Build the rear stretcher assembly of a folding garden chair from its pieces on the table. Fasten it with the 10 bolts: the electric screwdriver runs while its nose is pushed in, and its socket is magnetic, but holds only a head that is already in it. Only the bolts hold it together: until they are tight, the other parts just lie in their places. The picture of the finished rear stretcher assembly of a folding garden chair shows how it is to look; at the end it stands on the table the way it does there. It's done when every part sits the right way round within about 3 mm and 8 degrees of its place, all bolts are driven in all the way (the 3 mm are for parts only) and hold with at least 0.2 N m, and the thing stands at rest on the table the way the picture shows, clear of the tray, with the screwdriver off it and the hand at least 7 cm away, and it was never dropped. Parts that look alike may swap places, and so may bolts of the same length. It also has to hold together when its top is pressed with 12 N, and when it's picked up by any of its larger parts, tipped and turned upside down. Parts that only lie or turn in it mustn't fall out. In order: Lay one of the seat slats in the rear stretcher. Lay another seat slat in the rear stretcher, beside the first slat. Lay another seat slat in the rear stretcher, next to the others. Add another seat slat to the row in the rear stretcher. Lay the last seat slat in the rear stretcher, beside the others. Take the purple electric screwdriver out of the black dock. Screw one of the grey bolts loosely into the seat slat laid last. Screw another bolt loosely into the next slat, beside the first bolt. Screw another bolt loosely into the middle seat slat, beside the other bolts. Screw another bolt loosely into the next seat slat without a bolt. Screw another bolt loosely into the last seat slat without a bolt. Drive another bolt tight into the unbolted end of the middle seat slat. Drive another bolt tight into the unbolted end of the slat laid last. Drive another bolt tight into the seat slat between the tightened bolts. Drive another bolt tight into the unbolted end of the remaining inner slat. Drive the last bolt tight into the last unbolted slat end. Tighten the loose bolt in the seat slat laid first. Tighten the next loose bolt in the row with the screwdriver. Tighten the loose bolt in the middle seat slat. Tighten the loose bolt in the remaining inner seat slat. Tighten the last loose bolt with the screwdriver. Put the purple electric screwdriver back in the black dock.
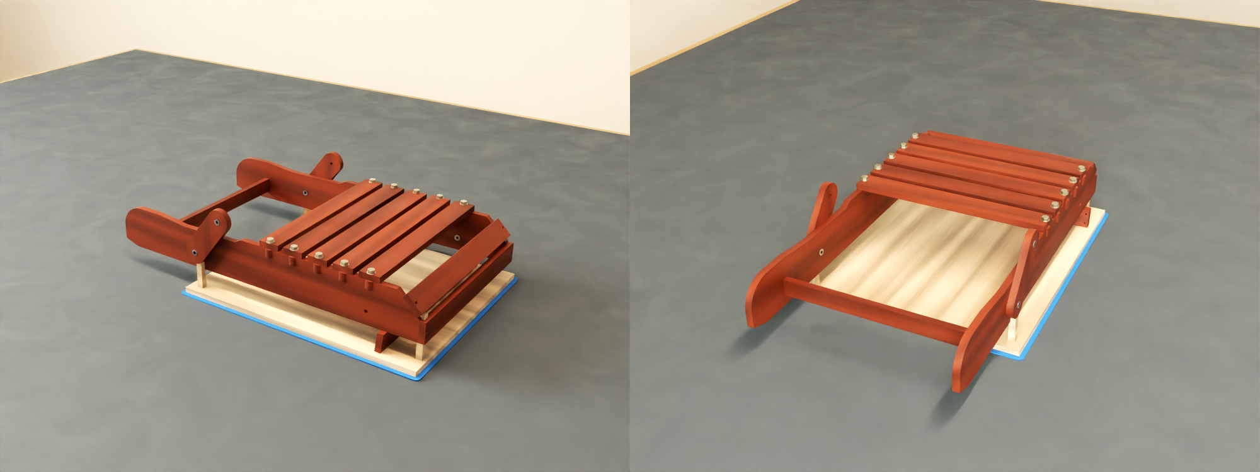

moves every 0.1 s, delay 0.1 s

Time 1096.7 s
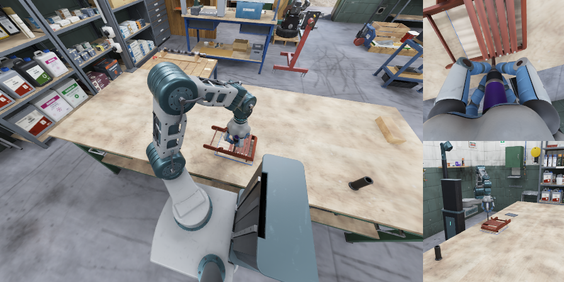C553 R531651357503600500520499402021t500480655i519500656m500520655r481500655e475551324 E425554

R500505500i462501471r535501475
Ri462501471r535501475
Ri462501472r535501476
R500503499i462501471r535501475
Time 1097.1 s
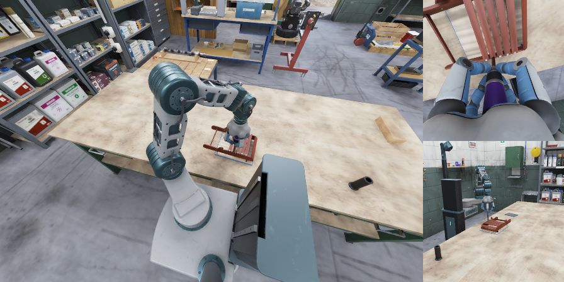C553 R531652357503600500520499402021t500480655i519500656m500520655r481500655e476551324 E425554

Ri462501472r535501475
R500504500i462501472r535501475
Ri462501472r535501475
Ri462501472r535501475
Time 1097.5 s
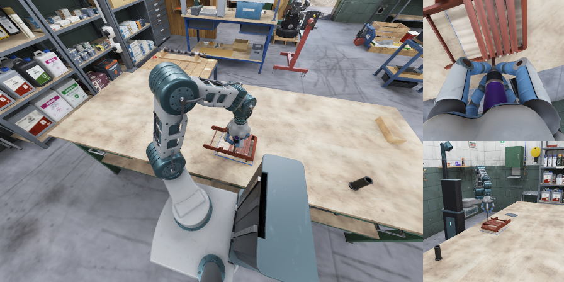C553 R531652357503600500520500402021t500480655i519500656m500520655r481500655e476551324 E425554

Ri462501472r535501475
Ri462501472r535501475
Ri462501472r535501475
R500503499i462501472m500461472r535501475
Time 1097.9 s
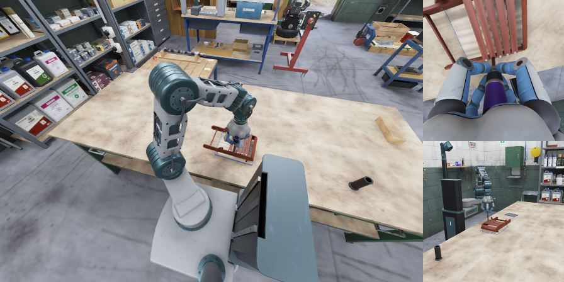C553 R531652357503600500520500402021t500480655i519500656m500520655r481500655e476551325 E425554

Ri462501472r535501475
Ri462501472r535501475
R500503500i462501472r535501475
Ri462501472r535501475
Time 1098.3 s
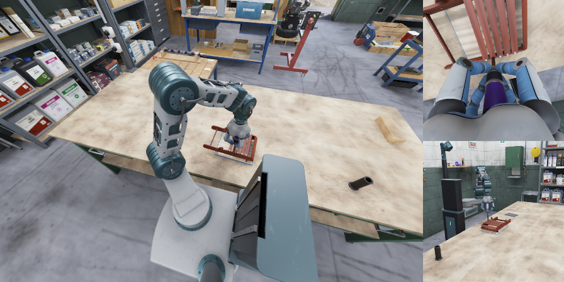C553 R531652357503600500520500402021t500480655i519500656m500520656r481500655e476551324 E425554

R500504500i462501472r535501475
Ri462501472r535501475
Ri462501472r535501475
Ri462501472r535501475
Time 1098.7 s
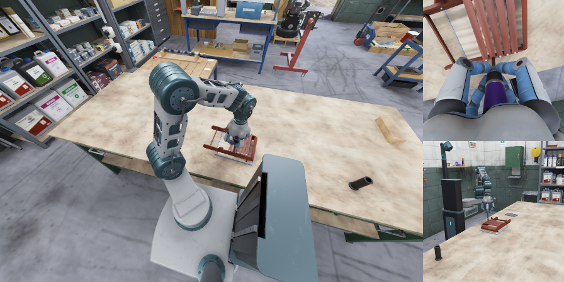C553 R531652357503600500520500402021t500480655i519500656m500520656r481500655e476551325 E425554

Ri462501472r535501475
Ri462501472r535501475
Ri462501472r535501475
Ri462502472r535501475
Ri462502472r535502475
Ri462502472r535502475
Ri462502472r535502475
Ri462502472r535502475
Ri462502472r535502475
R500500500i462502472r535502475
R500497500i462502472r535502475
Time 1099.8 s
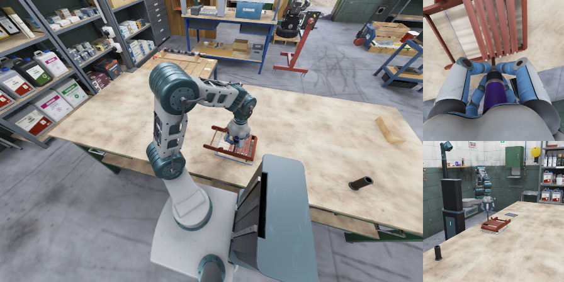C553 R531652357503600500520500402021t500480655i519500656m500520656r481500655e476551325 E425554

R500497500i462502472r535502475
R500497500i462502472r535502475
R500495500i462502472r535502475
R500493500i462502472r535502475
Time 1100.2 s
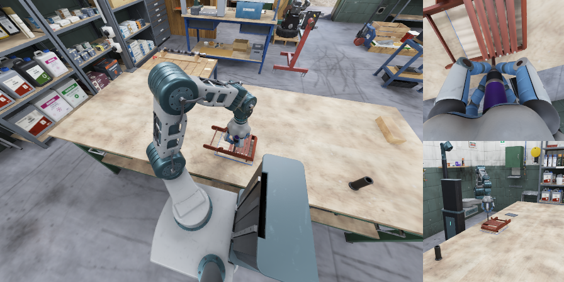C553 R531651357502600500520499402021t500480655i519500656m500520656r481500655e475551324 E425554

R498493500i462502472r535502475
R497494501i462502472r535502475
R494496502i462502472r535502475
R491498503i462502472r535502475
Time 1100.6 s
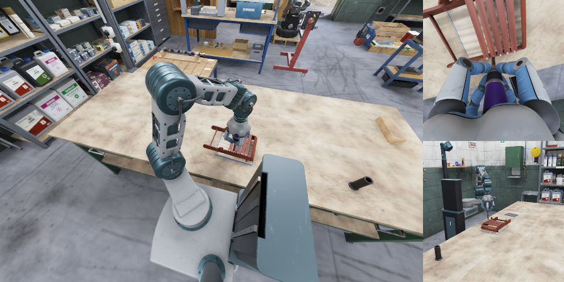C553 R530648357502600500520499402021t500480655i519500656m500520656r481500655e474551323 E425554

R489499504i462502472r535502475
R490499504i462502472r535502475
R493501502i462502472r535502475
R496503501i462502472r535502475
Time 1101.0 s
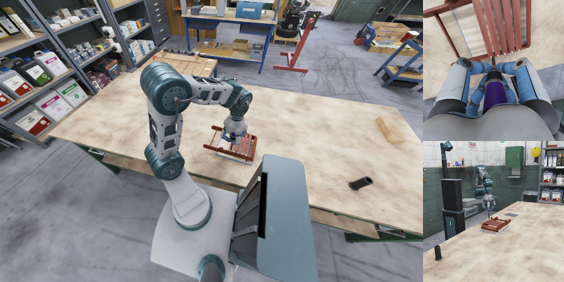C553 R526648359502600500519499402021t500480655i519500656m500520656r481500655e472550323 E425554

R498503501i462502472r535502475
R499502501i462502472r535502475
Ri462502472r535502475
Ri462502472r535502475
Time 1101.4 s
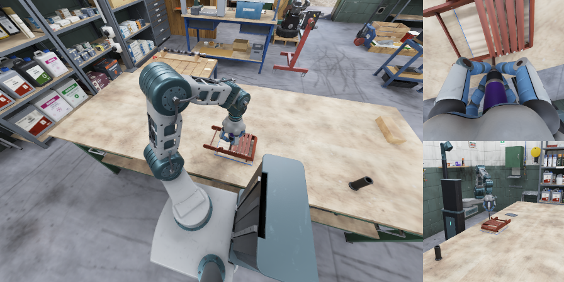C553 R525649359503600500520499402021t500480655i519500656m500520656r481500655e471550323 E425554

Ri462502472r535502475
Ri462502472r535502475
Ri462502472r535502475
Ri462502472r535502475
Ri462502472r535502475
Ri462502472m500461471r535502475
R500499499i462502472r535502475
R500499498i462502472r535502475
Ri462502472r535502475
Ri462502472r535502475
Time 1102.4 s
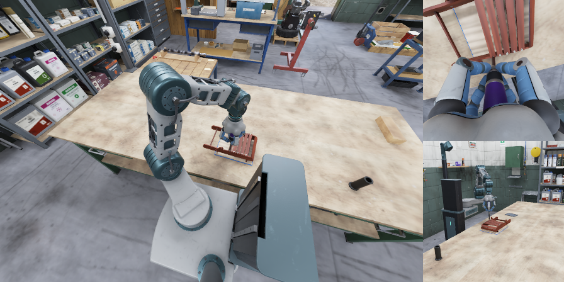C553 R525649359502600500520499402021t500480655i519500656m500520656r481500655e471550323 E425554

Rt500522488i462502472r535502475
Ri462502472r535502475
Ri462502472r535502475
Ri462502472r535502475
Ri462502472r535502475
Ri462502472r535502475
R501499500i462502472r535502475
Ri462502472r535502475
Ri462502472r535502475
Ri462502472r535502475
Ri462502472r535502475
Ri462502472r535502475
Ri462502472r535502475
Ri462502472r535502475
Ri463502472r535502475
Ri463502472r535502475
R499500501i463502472r535502475
Ri462502472r535502475
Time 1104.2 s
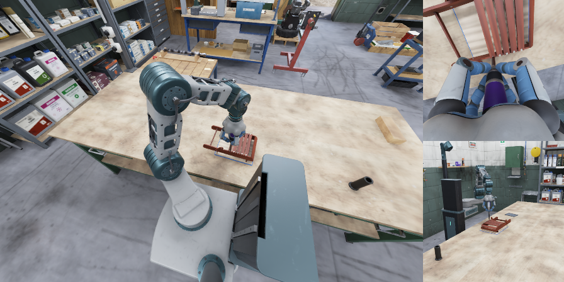C553 R526649359502600500520499402021t500480656i519500656m500520656r481500655e471550323 E425554

Ri462502472r535502475
Ri463502472r535502475
Ri463502472r535502475
Ri463502472r535502475
Ri463502472r535502475
Ri463502472r535502475
Ri463502472r535502475
R500500499i463502472r535502475
R500503499i463502472r535502475
R500505499i463502472r535502475
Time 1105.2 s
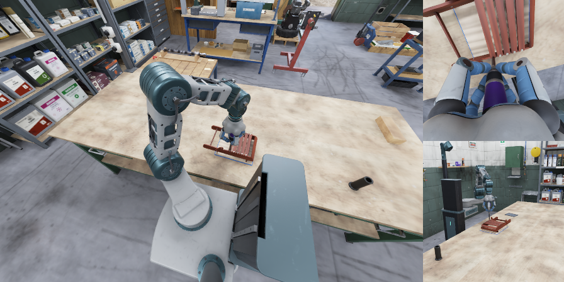C553 R525650359502600500520499402021t500480656i519500656m500520656r481500655e472550323 E425554

R500505500i463502472r535502475
R500505500i463502472r535502475
R500505500i463502472r535502475
R500505500i463502472r535502475
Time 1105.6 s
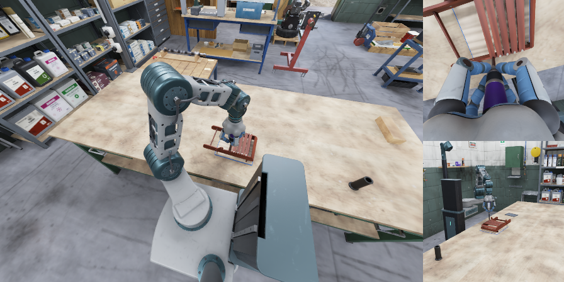C553 R526651359503600500520500402021t500480656i519500656m500520656r481500655e472551323 E425554

Ri463502472r535502475
Ri463502472r535502475
Ri463502472r535502475
Rt500522487i463502472r535502475
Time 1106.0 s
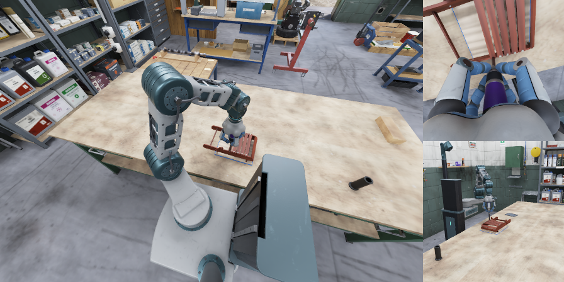C553 R526652359502600500520500402021t500480656i519500656m500520656r481500655e472551324 E425554

R500503500i463502472r535502475
Ri463502472r535502475
Ri463502472r535502474
R499503500i463502472r536502474
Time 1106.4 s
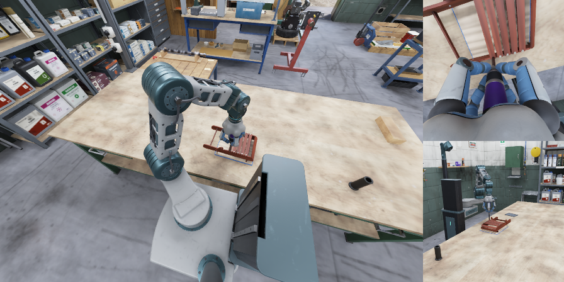C553 R526652359502600500520500402021t500480656i519500656m500520656r481500655e472551324 E425554

Ri463502472r535502475
Ri463502472r535502475
Ri463502472r535502475
R500504500i463502472r535502475
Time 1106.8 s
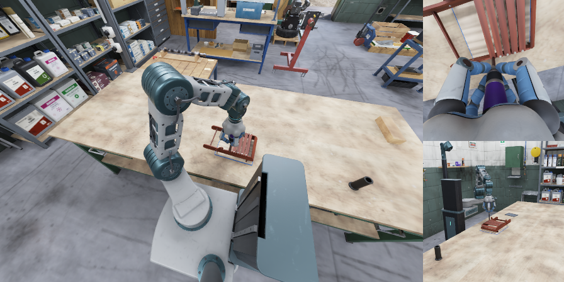C553 R525652359503600500520499402021t500480655i519500656m500520656r481500655e472551324 E425554

R500504499i463502472r536502475
Ri463502472r536502475
Ri463502472r536502475
Ri463502472r535502475
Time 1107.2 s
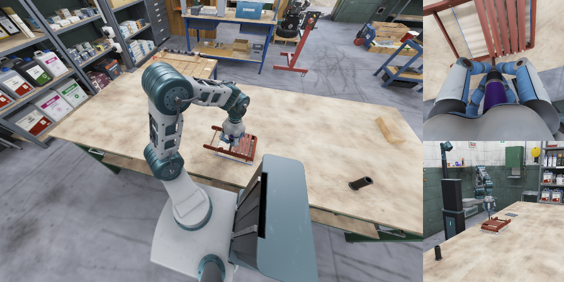C553 R526652359503600500520500402021t500480656i519500656m500520656r481500655e472551324 E425554

Ri463502472r536502475
Ri463502472r536502475
Ri463502472r536502475
Ri463502472r536502475
Ri463502472r536502475
Ri463502472r536502475
Ri463502472r536502475
Ri463502472r536502475
Ri463502472r536502475
Ri463502472r536502475
Ri463502472r536502475
Ri463502472r536502475
Ri463502472r536502475
Ri463502472r536502475
Ri463502472r536502475
Ri463502472r536502475
Ri463502472r536502475
Ri463502472r536502475
Ri463502472r536502475
Ri463502472r536502475
Ri463502472r536502475
Ri463502472r536502475
Ri463502472r536502475
Ri463502472r536502475
Ri463502472r536502475
Ri463502472r536502475
Ri463502472r536502475
Ri463502472r536502474
Ri463502472r536502474
Ri463502472r536502474
Ri463502473r536502475
Ri463502473r536502475
Ri463502472r536502474
Ri463502472r536502474
Ri463502472r536502474
Ri463502472r536502474
Ri463502472r536502474
Ri463502472r536502474
Ri463502472r536502474
Ri463502472r536502474
Ri463502472r536502474
Ri463502472r536502474
Ri463502472r536502474
Ri463502472r536502474
Ri463502472r536502474
Ri463502472r536502474
Ri463502472r536502474
Ri463502472r536502474
Ri463502472r536502474
Ri463502472r536502474
Ri463502472r536502474
Ri463502472r536502474
Ri463502472r536502474
Ri463502472r536502474
Ri463502472r536502474
R500500500i463502472r536502474
R500497500i463502472r536502474
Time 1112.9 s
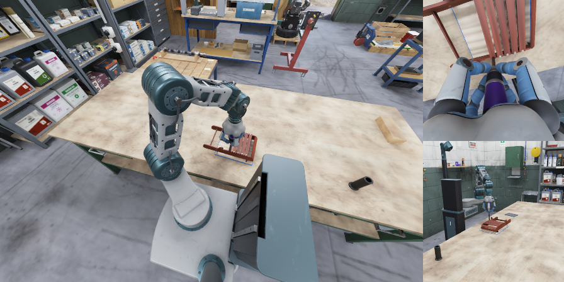C553 R526652359503600500520500402021t500480656i519500656m500520656r481500655e472551324 E425554

R500497500i463502472r536502474
R500497500i463502472r536502474
R500495500i463502472r536502474
R500492500i463502472r536502474
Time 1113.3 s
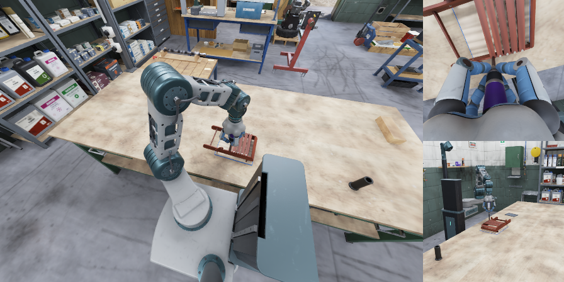C553 R525651359502600500520499402021t500480656i519500656m500520656r481500655e472551323 E425554

R500491500i463502472r536502474
R500490500i463502472r536502474
R500486500i463502472r536502474
R500484500i463502472r536502474
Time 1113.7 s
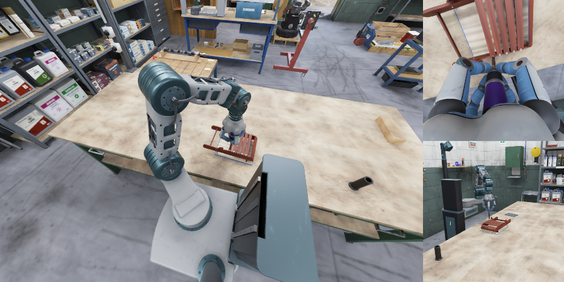C553 R525647359502600500520499402021t500480656i519500656m500520656r481500655e471550322 E425554

R501485500i463502472r536502474
R501486500i463502472r536502474
R500489500i463502472m499460470r536502474
R500493500i463502472r536502474
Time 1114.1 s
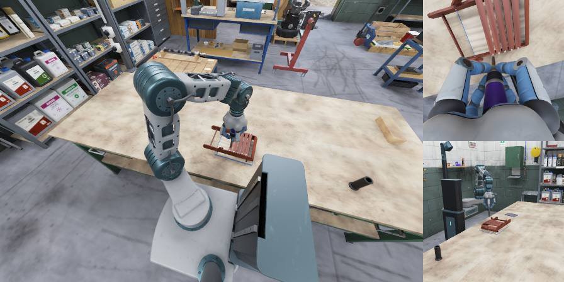C553 R526641359502600500520499402021t500480656i519500656m500520656r481500655e469549321 E425554

Ri463502472r536502474
Ri463502472r536502474
R500499500i463502472r536502474
Ri463502472r536502474
Ri463502472r536502474
Ri463502472r536502474
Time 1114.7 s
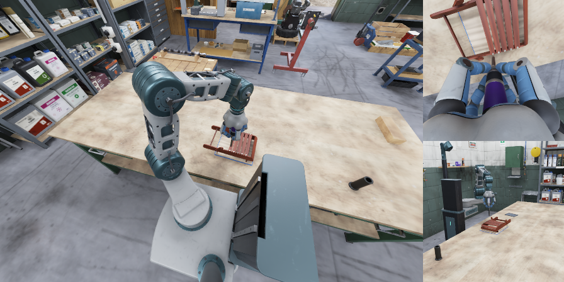C553 R526639359502600500520499402021t500480656i519500656m500520656r481500655e468549321 E425554

Ri463502472r536502474
Ri463502472r536502474
Ri463502472r536502474
Ri463502472r536502474
Ri463502472r536502474
Ri463502472r536502474
Ri463502472r536502474
Ri463502472r536502474
Ri463502472r536502474
Ri463502472r536502474
Ri463502472r536502474
Ri463502472r536502474
Ri463502472r536502474
Ri463502472r536502474
Ri463502472r536502474
Ri463502472r536502474
Ri463502472r536502474
Ri463502472r536502474
Rt500522488i463502472r536502474
Ri463502472r536502474
Ri463502472r536502474
Ri463502472r536502474
Ri463502472r536502474
Ri463502472r536502474
Ri463502472r536502474
Ri463502472r536502474
Ri463502472r536502474
Ri463502472r536502474
Ri463502472r536502474
Ri463502472r536502474
Ri463502472r536502474
Ri463502472r536502474
Ri463502472r536502474
Ri463502472r536502474
Ri463502472r536502474
Ri463502472r536502474
Ri463502472r536502474
Ri463502472r536502474
Ri463502472r536502474
Ri463502472r536502474
Ri463502472r536502474
Ri463502472r536502474
Ri463502472r536502474 B498500500
Ri463502472r536502474 B492500500
Ri463502472r536502474 B484500500
Ri463502472r536502474 B476500499
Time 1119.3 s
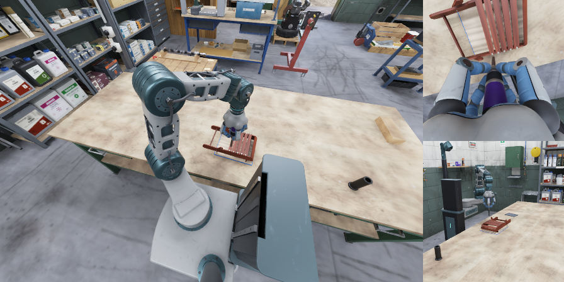C553 R526639359503600500520499402021t500480656i519500656m500520656r481500655e469549321 E425554

Ri463502472r536502474 B469500499
Ri463502472r536502474 B462500499
Ri463502472r536502474 B456500499
Ri463502472r536502474 B450500499
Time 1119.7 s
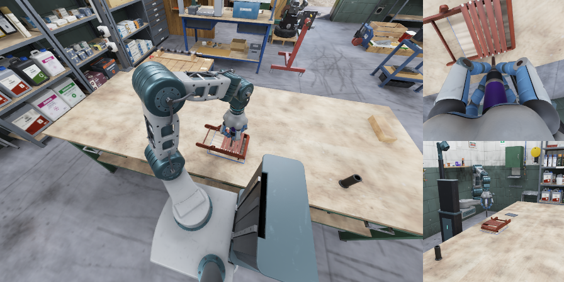C553 R526639359503600500520499402021t500480656i519500656m500520656r481500655e469549321 E425554

Ri463503472r536502474 B444500499
Ri463503473r536502475 B439500500
Ri463503473r536502475 B436500500
Ri463503472r536502474 B434500500
